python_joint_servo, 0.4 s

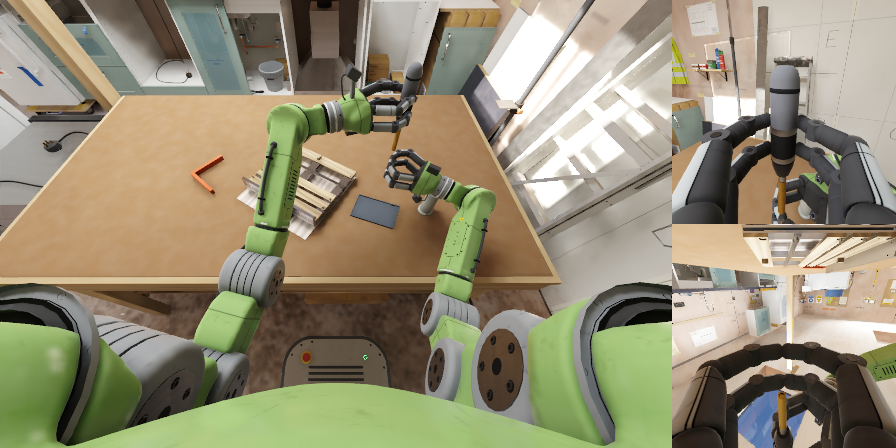R joints 23 0 32 75 123 -98 -134, 596 -145 942, 50 86 9, -87 50 0, 0, tips 18 -7 130, 18 5 130, -18 7 130, -18 -7 130. L joints -14 1 73 50 92 -75 59, 593 -150 1117, 31 -95 1, -95 -31 0, 23, tips 18 19 146, 18 -20 146, -18 -20 146, -18 19 145. Torso joints 573. Base. Head 0 58. Camera 103 -1 1405, 53 0 -85, 0 -100 0
right.servo_j([0.397, 0.000, 0.556, 1.315, 2.139, -1.713, -2.330])
right.gripper.move(0.000)
right.move_thumb(0.018, -0.007, 0.130)
right.move_index(0.018, 0.005, 0.130)
right.move_middle(-0.018, 0.007, 0.130)
right.move_ring(-0.018, -0.007, 0.130)
left.servo_j([-0.244, 0.012, 1.266, 0.880, 1.609, -1.300, 1.022])
left.gripper.move(0.023)
left.move_thumb(0.018, 0.019, 0.146)
left.move_index(0.018, -0.020, 0.146)
left.move_middle(-0.018, -0.020, 0.146)
left.move_ring(-0.018, 0.019, 0.145)
torso.move(0.573)
base.move(0.000, 0.000, 0.000)
head.move(0.000, 1.011)

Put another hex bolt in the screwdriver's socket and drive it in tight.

right.move_thumb(0.018, -0.004, 0.128)
right.move_index(0.018, -0.001, 0.127)
right.move_middle(-0.018, 0.001, 0.126)
right.move_ring(-0.018, -0.001, 0.126)
left.servo_j([-0.239, -0.004, 1.251, 0.888, 1.623, -1.296, 0.993])
left.gripper.move(0.008)
left.move_thumb(0.018, -0.011, 0.130)
left.move_index(0.019, 0.024, 0.119)
left.move_middle(-0.017, 0.024, 0.118)
left.move_ring(-0.017, -0.023, 0.119)
